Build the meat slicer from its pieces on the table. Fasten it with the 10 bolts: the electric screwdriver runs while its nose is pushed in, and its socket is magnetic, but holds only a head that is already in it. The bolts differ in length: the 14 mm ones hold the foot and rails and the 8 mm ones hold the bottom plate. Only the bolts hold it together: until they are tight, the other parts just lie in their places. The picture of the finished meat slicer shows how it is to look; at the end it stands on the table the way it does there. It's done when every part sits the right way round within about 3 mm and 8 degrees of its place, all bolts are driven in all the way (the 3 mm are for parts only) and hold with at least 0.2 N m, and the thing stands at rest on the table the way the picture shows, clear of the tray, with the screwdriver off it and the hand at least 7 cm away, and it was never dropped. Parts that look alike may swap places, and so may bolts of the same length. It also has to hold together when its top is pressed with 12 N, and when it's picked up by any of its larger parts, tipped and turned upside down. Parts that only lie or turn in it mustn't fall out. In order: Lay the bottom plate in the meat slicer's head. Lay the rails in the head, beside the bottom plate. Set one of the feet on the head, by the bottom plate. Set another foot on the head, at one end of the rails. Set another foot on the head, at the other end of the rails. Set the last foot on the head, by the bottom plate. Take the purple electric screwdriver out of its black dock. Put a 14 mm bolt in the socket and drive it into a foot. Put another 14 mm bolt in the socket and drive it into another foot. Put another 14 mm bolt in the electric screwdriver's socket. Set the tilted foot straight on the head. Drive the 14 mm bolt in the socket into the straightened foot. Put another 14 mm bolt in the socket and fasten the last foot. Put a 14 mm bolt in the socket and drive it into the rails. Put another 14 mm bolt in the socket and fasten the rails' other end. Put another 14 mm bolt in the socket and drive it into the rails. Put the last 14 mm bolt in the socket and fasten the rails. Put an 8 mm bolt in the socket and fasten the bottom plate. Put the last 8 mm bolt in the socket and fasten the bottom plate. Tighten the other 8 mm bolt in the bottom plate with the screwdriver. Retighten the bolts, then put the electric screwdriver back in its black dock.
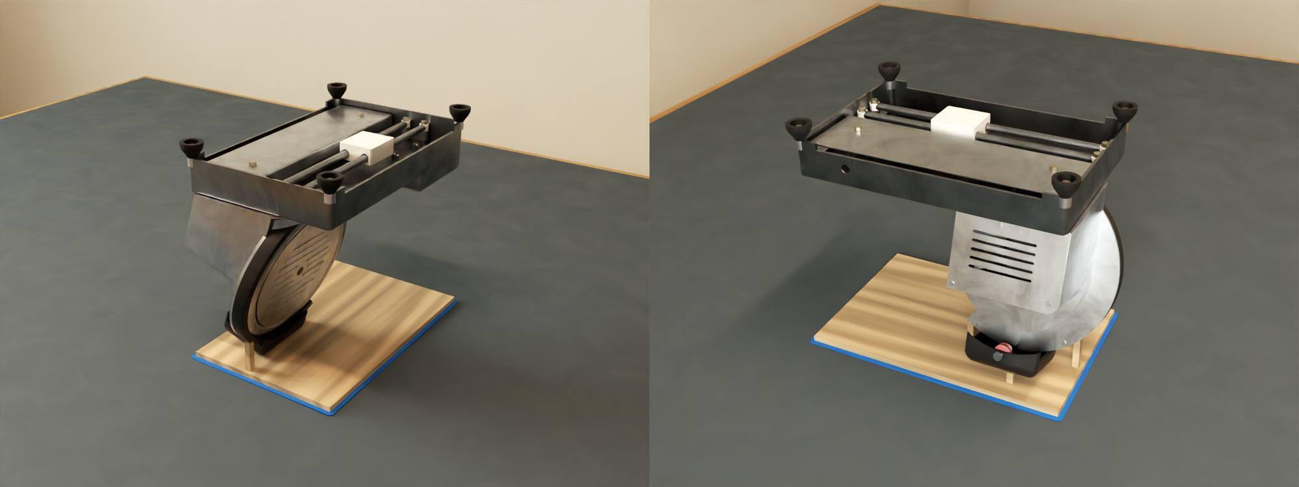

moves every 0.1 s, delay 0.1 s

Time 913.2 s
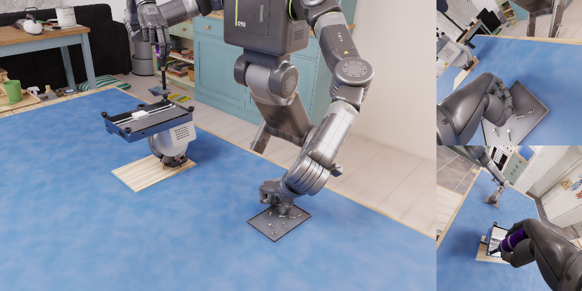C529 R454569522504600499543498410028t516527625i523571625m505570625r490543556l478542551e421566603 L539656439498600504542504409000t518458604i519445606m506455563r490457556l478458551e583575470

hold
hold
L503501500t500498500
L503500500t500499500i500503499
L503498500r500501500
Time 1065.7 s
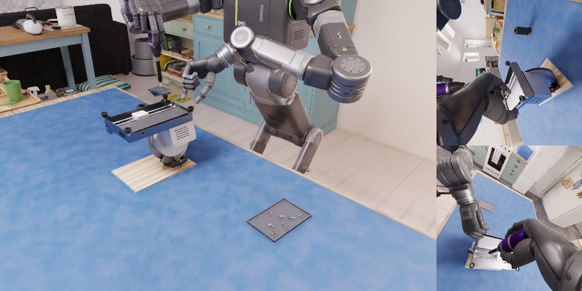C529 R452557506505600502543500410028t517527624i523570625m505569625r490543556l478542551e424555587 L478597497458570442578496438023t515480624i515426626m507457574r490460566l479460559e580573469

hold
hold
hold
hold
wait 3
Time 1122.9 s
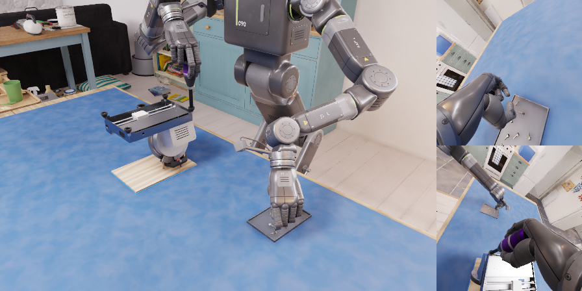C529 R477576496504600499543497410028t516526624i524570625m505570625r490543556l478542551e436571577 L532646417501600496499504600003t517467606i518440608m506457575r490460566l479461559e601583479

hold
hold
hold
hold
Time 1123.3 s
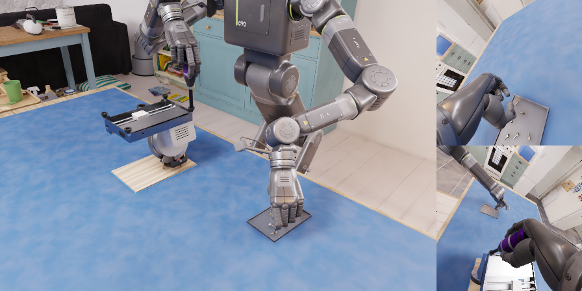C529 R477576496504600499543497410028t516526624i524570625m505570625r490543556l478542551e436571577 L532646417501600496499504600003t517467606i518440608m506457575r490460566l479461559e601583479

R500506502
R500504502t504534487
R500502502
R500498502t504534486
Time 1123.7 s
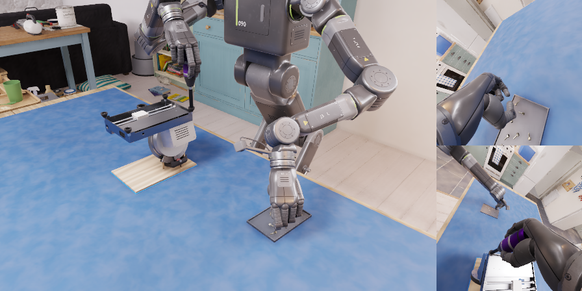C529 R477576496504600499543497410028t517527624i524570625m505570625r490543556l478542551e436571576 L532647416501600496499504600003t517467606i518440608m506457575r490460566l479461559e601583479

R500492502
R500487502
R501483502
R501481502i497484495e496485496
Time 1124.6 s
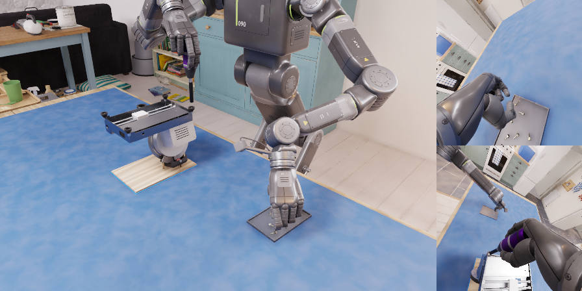C529 R477570496505600500543498410028t518527624i523571625m505570625r490543556l478542551e435566575 L532647416501600496499504600003t517467606i518440608m506457575r490460566l479461559e601583479

R500497502
hold
hold
Rt502533486
hold
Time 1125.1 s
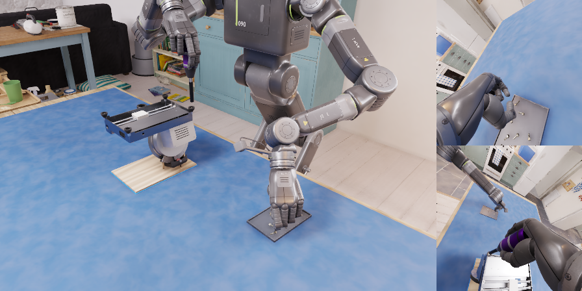C529 R477569496505600500543498410028t518527624i523571625m506570625r490543556l478542551e435566575 L532647416501600496499504600003t517467606i518440608m506457575r490460566l479461559e601583479

hold
Rt501533487
hold
hold
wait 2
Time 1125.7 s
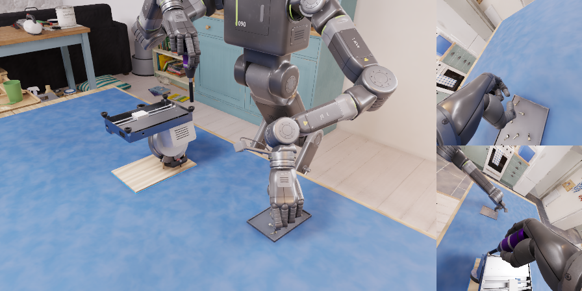C529 R477569496505600500543498410028t517527624i523571625m506570625r490543556l478542551e435566575 L532647416501600496499504600003t517467606i518440608m506457575r490460566l479461559e601583479

hold
hold
hold
hold
Ri499484495
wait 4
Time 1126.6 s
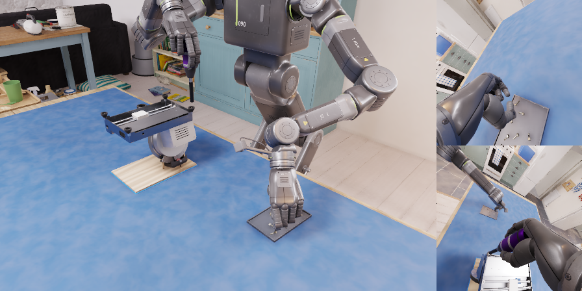C529 R477569496505600500543498410028t517527624i524570625m506570625r490543556l478542551e435566575 L532647416501600496499504600003t517467606i518440608m506457575r490460566l479461559e601583479

hold
hold
hold
hold
hold
hold
hold
hold
hold
hold
hold
hold
hold
hold
hold
hold
hold
Rt503533487
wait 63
Rm499484494
hold
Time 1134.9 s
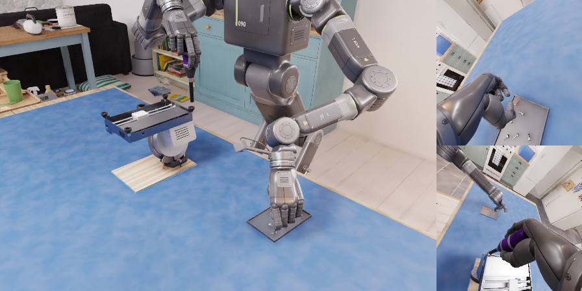C529 R477569496505600500543498410028t517527624i524570625m506570625r490543556l478542551e435566575 L532647416501600496499504600003t517467606i518440608m506457575r490460566l479461559e601583479

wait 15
Rt502532487
hold
hold
hold
hold
hold
hold
hold
hold
hold
hold
Rm501484494
hold
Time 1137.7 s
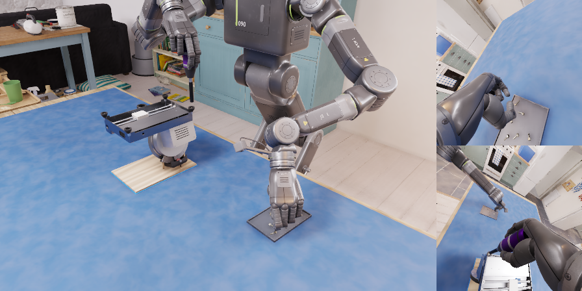C529 R477569496505600500543498410028t517527624i524570625m505570625r490543556l478542551e435566575 L532647416501600496499504600003t517467606i518440608m506457575r490460566l479461559e601583479

hold
hold
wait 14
Rt503532487
hold
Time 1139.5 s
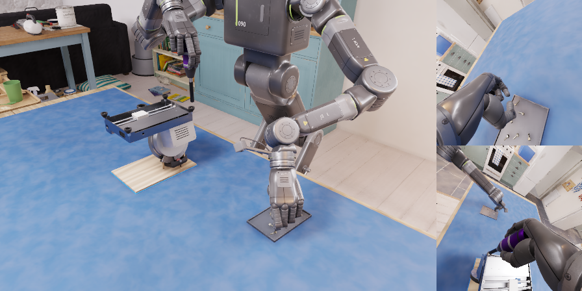C529 R477569496505600500543498410028t517527624i524570625m507570625r490543556l478542551e435566575 L532647416501600496499504600003t517467606i518440608m506457575r490460566l479461559e601583479

hold
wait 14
L500499501
L500502501
L500505502
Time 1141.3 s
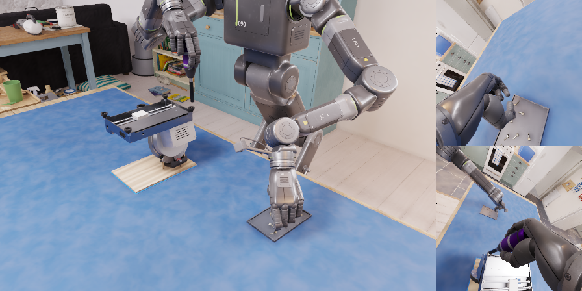C529 R477569496505600500543498410028t517527624i524570625m507570625r490543556l478542551e435566575 L532647416501600496499504600003t517467606i518440608m506457575r490460566l479461559e601583479

L500509502
L501511502
L501512501500500499500
L500511501
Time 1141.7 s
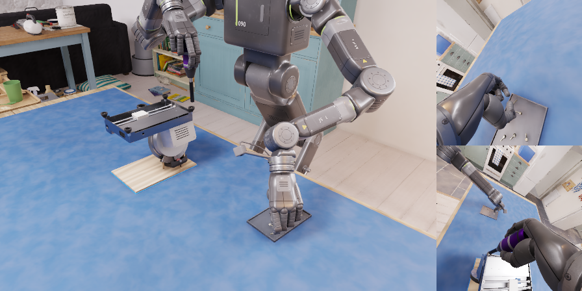C529 R477569496505600500543498410028t517527624i524570625m507570625r490543556l478542551e435566575 L532650416501600496499504600003t517467606i518440608m506457575r490460566l479461559e601584480

L499509502
L500507502
L500505502
L500503501
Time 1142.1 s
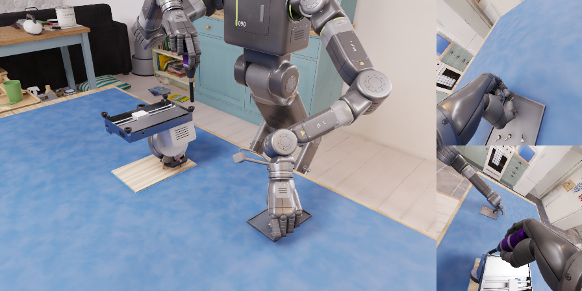C529 R477569496505600500543498410028t517527624i524570625m507570625r490543556l478542551e435566575 L532655417502600496499504600003t517467606i518440608m506457575r490460566l479461559e599586481

L500502501
L501502501
Li500499501
hold
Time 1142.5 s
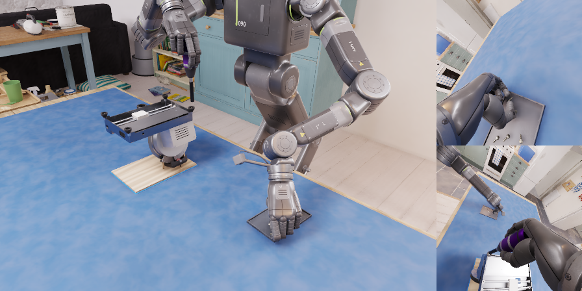C529 R477569496505600500543498410028t517527624i524570625m507570625r490543556l478542551e435566575 L532656416502600496499504600002t517466606i518441607m506457575r490460566l479461559e599587481

Lt501500501i500499501
R500498501 L500502502t501499500i500501500m500500499
Lt500496498i500503499m500500497r500500497l500500498
Lt500495498i500504499l501500497
Lm500500497r500500497
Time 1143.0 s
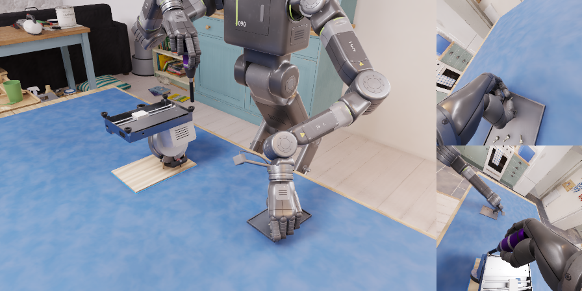C529 R477570496505600500543498410028t517527624i524570625m507570625r490543556l478542551e435566575 L532656416502600496499504600001t518465606i519442607m506457573r490460565l479460559e599587481

Lm500500497r500500497l501499498
Lt500498499i500503499m500500497r500500497l500500498
Lt500498499m500500497r500500497l500500498
Lt500498500m500500497r500500497l500500498
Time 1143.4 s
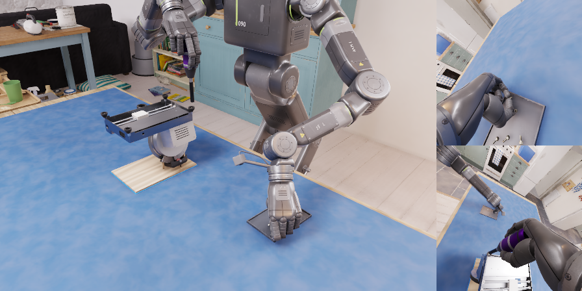C529 R477570496505600500543498410028t517527624i524570625m507570625r490543556l478542551e435566575 L532656416502600495499505600000t518461604i519444606m506457569r490460561l479460556e598587481

Li500502500m500500497l500499498
Lm500500497r500499498l500499498
Lr500499498l500499498
Lm500499499r500499499
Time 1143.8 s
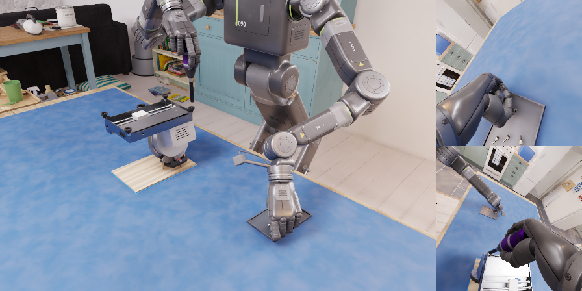C529 R477569496505600500543498410028t517527624i524570625m507570625r490543556l478542551e435566575 L532656416502600495499505600000t518460604i519445606m506457566r490460559l479459553e599587481

Li500502500m500499500r500499500l500500501
Lt500498499i500503500l500500501
Lt501497499m500499500r499499500l501500500
Lt501496499i501504499m500499499r499499499l500500499
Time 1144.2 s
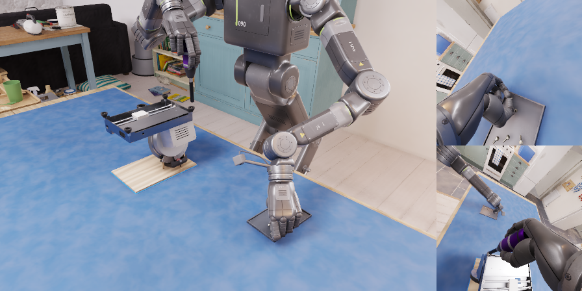C529 R477570496505600500543498410028t517527624i524570625m507570625r490543556l478542551e435566575 L532656416502600495499505600000t518460605i519445606m506456565r490458558l478459553e599587481

L501501503501500500500r500499498l500499498
Li501505498m500500499
Lt500496498m500500499r500499499
hold
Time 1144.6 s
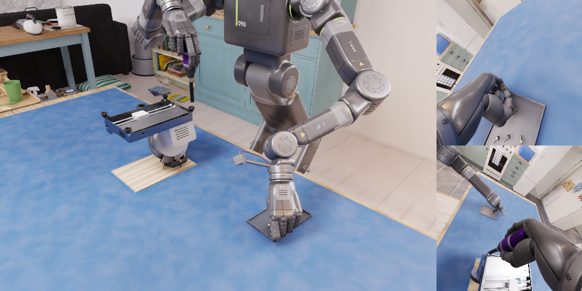C529 R477570496505600500543498410028t517527624i524570625m507570625r490543556l478542551e435566575 L533656416502600496499504600000t518459605i519445607m506455564r490457556l478458551e599587481

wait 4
L500500503t501497498i501504498
L500499503t500498499
L500496502i500503499m500500501l500501501
Rm499483493 L500492502r500501501
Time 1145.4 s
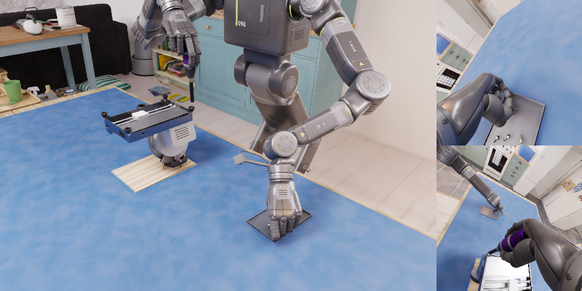C529 R477570496505600500543498410028t517527624i524570625m507570625r490543556l478542551e435566575 L532656416502600496499504600000t518460605i519446607m506455563r490457556l478458551e599587481

L500485501m500501502l501501501
L500481501r500501502l501500501
L500481501l501500501e505491495
L500485501m500500501
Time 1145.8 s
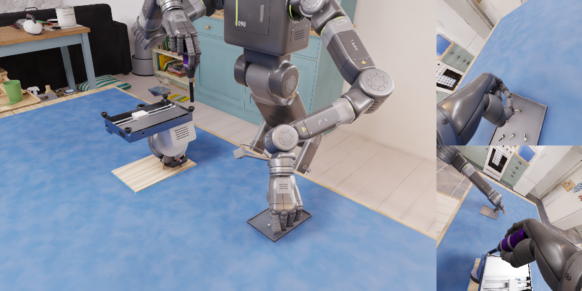C529 R477569496505600500543498410028t518527624i524570625m506570625r490543556l478542551e435566575 L532651417502600496499504600000t517460606i519446608m506456565r490458558l479459552e600585480

L500491501t501498499r500500501
Lm500500501l500500501
Lm500500501
hold
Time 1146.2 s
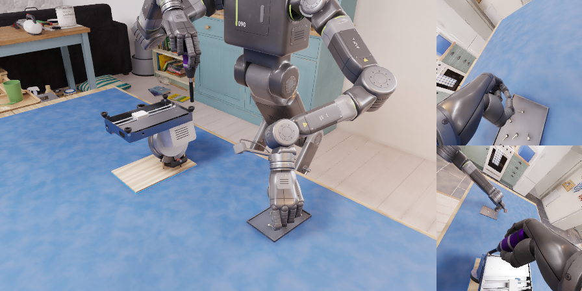C529 R477570496505600500543498410028t518527624i524570625m506570625r490543556l478542551e435566575 L532648416502600496499504600000t518460606i519446608m506456566r490458559l479459553e601583479

hold
Lm500500501
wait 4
Lt500498499
hold
hold
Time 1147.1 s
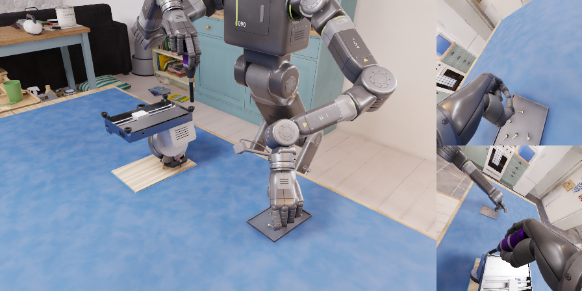C529 R477570496505600500543498410028t518527624i524570625m506570625r490543556l478542551e435566575 L532648416502600496499504600000t518460606i519446608m507456567r490458559l478459554e601583479

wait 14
R501498501 L499497503499502500500
R503497501499500500500 L498494506497505499500
R507496500498500499500 L496490511494511498500
R511495500497501498500 L494486516491517497500
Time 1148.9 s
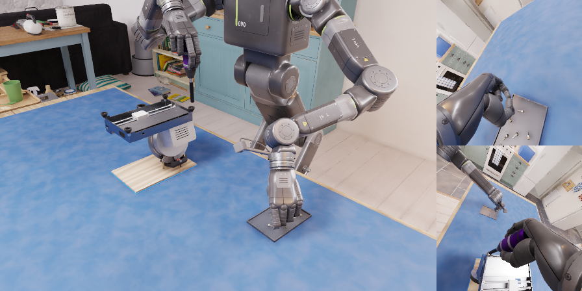C529 R477569496505600500543498410028t518527624i524570625m506570625r490543556l478542551e435566574 L532647417502600495502505600000t518460606i519446608m507456567r490458559l478459554e602583479

R514495499496501498500 L492482521488523496500
R517494498495501498500 L490479526485528495500
R517494497494501499500 L488479530482531495500
R515493497493501499500 L486480534480531495500
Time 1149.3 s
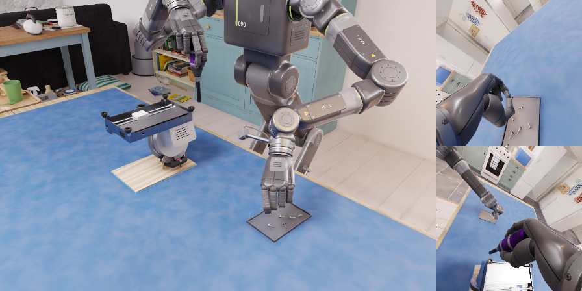C529 R483568495507600495542492410028t518527624i524570625m506570625r490543556l478542551e437568573 L529641424504598478532520593000t518460606i519446608m507456567r490458559l478459554e609578480

R513493496492501500500 L484483538479530494500
R512494495491500501500 L482486540477528493500
R511495495491499503500 L481489542476527493500e507501505
R509497495493499503500 L482492544475526492500
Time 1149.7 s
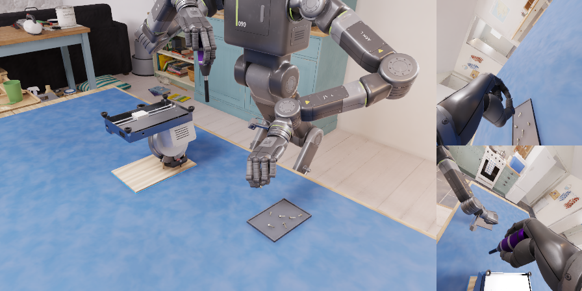C529 R488566492507599484541483410028t518527624i524570625m506570625r490543556l478542551e439569572 L523634437497587451568538563000t518460606i519446608m507456567r490458559l478459554e616575483

R509499495495499503500 L482494547474524490500
R510501495498499503500 L482495548473523489500
R513504496501499502500 L483494549473521488500
R515506496504499502500 L485493550473521487500
